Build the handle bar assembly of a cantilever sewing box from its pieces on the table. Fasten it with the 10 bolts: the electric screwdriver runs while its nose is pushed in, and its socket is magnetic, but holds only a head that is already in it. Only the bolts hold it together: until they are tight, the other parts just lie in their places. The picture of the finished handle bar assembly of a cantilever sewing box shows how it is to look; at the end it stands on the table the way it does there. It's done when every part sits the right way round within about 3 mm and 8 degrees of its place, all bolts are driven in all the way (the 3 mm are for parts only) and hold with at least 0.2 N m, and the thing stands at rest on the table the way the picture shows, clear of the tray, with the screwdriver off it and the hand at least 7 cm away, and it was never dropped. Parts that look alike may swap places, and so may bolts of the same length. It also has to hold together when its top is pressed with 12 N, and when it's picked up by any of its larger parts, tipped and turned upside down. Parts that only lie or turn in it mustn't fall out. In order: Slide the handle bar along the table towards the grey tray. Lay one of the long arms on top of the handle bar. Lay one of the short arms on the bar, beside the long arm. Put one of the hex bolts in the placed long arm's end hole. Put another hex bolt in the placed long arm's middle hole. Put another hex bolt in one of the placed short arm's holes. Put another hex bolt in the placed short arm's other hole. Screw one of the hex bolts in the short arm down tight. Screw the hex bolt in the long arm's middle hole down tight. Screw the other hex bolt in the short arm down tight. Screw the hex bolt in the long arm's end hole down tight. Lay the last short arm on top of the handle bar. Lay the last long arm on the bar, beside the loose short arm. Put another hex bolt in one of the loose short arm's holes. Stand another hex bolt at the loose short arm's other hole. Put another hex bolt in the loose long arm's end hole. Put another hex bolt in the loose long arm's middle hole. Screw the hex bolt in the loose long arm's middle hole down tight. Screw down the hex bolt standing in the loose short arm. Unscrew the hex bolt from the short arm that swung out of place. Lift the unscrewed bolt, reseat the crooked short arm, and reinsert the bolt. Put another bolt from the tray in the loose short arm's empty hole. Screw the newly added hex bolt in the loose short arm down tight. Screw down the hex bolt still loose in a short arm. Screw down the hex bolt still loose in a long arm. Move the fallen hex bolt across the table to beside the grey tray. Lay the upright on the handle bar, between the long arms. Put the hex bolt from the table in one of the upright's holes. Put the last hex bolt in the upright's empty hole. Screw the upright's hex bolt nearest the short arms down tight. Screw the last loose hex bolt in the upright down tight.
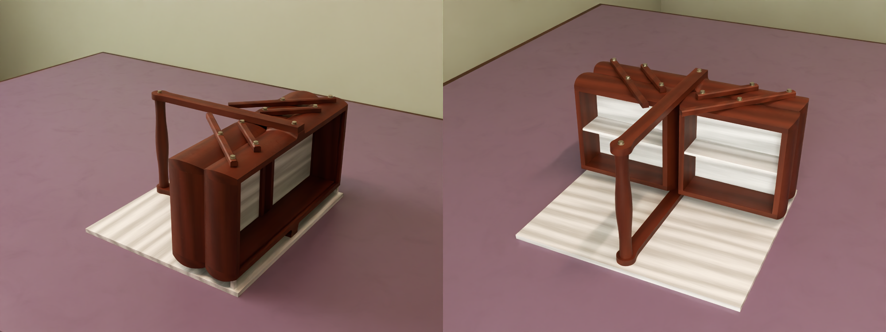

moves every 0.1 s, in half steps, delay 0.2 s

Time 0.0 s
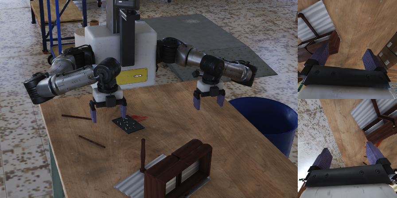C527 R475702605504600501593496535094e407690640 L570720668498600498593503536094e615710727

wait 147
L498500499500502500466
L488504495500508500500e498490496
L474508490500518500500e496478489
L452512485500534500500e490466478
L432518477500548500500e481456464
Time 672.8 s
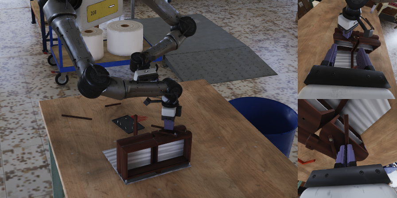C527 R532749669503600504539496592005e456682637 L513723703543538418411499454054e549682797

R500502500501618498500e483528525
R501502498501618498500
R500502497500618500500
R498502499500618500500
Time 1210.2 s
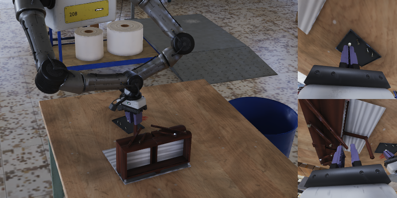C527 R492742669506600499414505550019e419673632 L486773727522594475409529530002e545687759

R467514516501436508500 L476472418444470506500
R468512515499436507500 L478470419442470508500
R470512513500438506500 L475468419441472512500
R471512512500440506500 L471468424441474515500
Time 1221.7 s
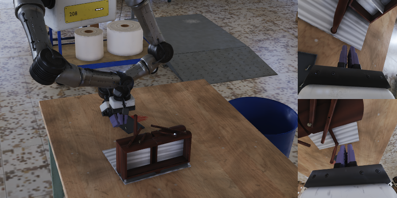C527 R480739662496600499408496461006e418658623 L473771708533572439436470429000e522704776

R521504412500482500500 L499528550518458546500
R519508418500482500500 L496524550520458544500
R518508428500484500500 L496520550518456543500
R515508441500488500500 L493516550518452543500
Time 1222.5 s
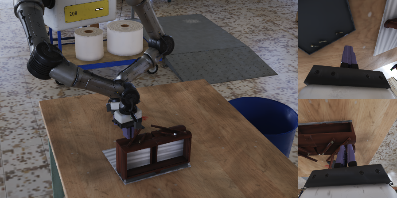C527 R487739633496600499418496444006e418654621 L471779729503597477519477404000e523700793

L487508545519452536500
L490510536516462527500
L493516523510474519500
L496522510
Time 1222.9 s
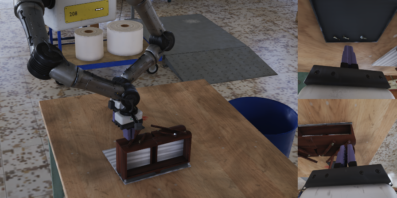C527 R488739633497600498418496443006e418654620 L469781738484598489554500416000e523698800

L499520502502498501500
L498514499
L504508501500500500500
L509504505
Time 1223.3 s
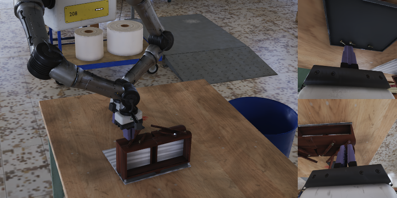C527 R487739633497600498418496443006e418654620 L469785740481598490558503419000e522699800

L513502509
L516502512
L515498510
L509496505500500500510
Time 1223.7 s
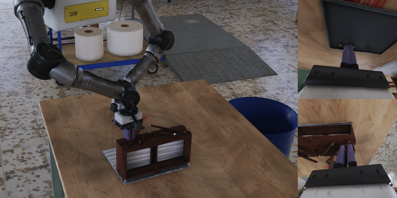C527 R487739633497600498418496443006e418654620 L472785742481598490558503419000e524698801

L498486499504500495500
L491474492508500488500
L485466490512500484500
L485466490514500481500
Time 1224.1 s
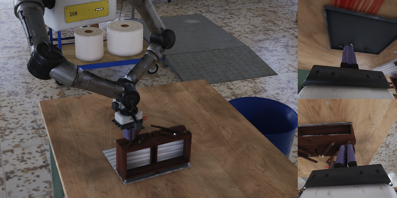C527 R487739633497600498418496443006e418654620 L471782741485599493558503419000e524697801

L489472491513500482500
L492482493508500488500
L495490496504500493500
hold
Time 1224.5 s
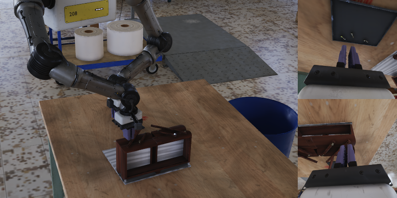C527 R487739633497600498418496443006e418654621 L469776739496600501559503419010e520700798

L500500500500500500500
hold
hold
hold
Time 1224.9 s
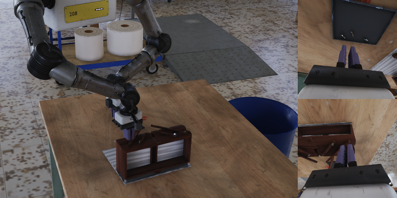C527 R487739633497600498418496443006e418654620 L469776739498600502559503419010e519701797

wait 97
R501502498
R501508496
R501514493
R501520493
R502520494
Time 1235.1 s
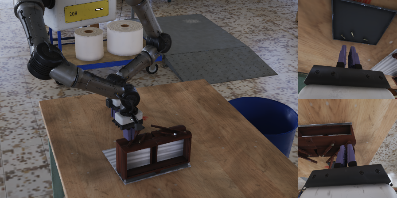C527 R488741632497600498418496443006e418655621 L469776739498600502559503419010e519701797

R503516497
R501512498
hold
R500502500
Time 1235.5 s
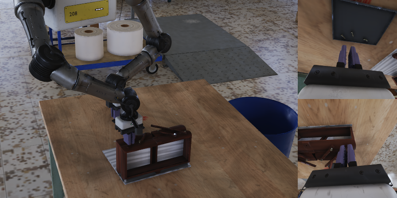C527 R488744631497600498418496443006e419657622 L469776739498600502559503419010e519701797

hold
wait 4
R500502500
R499504502
R499506502
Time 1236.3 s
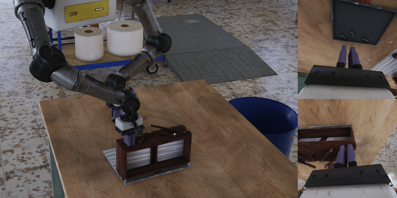C527 R488745631497600498418496443006e419657623 L469776739498600502559503419010e519701797

R500506500e507496501
R500506500
hold
hold
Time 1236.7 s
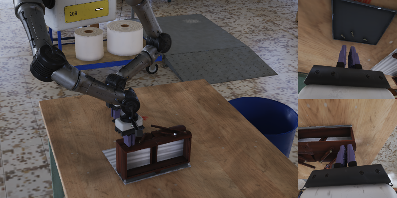C527 R488746631497600498418496443006e420657623 L469776739498600502559503419010e519701797

hold
hold
hold
hold
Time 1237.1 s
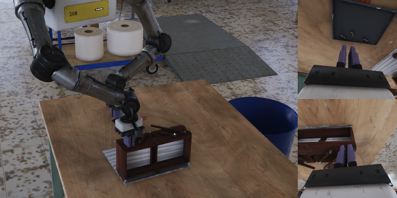C527 R488746631497600498418496443006e420657623 L469776739498600502559503419010e519701797

hold
R501502498
hold
R500504500
R500504500
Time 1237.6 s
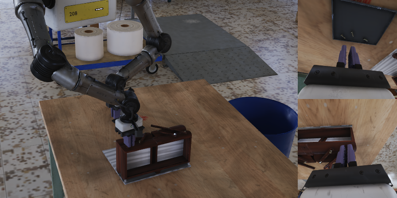C527 R488747631497600498418496443006e420657623 L469776739498600502559503419010e519701797

R500506500
R500506500
R500506500500498500500
R502504501500478500500
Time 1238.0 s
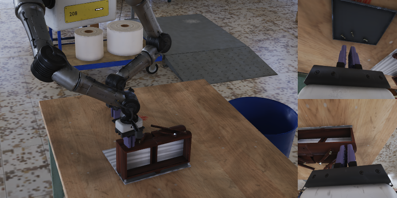C527 R488748631497600498418496443006e420658623 L469776739498600502559503419010e519701797

R503504503500452500500
R502504504500436500500
R500504506500432500500
R499504507500432500500
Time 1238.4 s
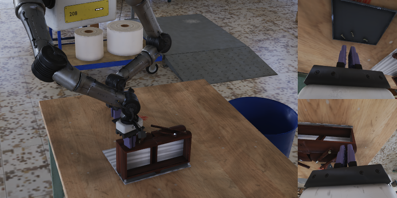C527 R489748631497600497438496422006e421657624 L469776739498600502559503419010e519701797

R499504504500432500500
R497504503500432500500e508490499
R499504502500432500500
R499504502500452500500
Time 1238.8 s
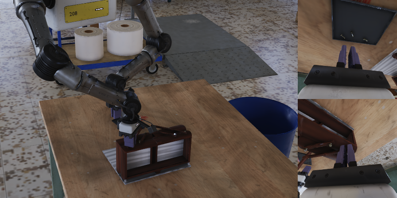C527 R490748631499600496478496403006e423655623 L469776739498600502559503419010e519701797

hold
R500504500500530500500
R498506496500580500500
R495506496500610500500e492512501
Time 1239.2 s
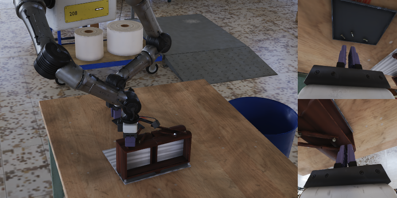C527 R490748631500600496502496400006e423655623 L469776739498600502559503419010e519700797

R494506498500618500500
R491506498500618500500
R490506496500620500500
R490506496500618500500e483516501
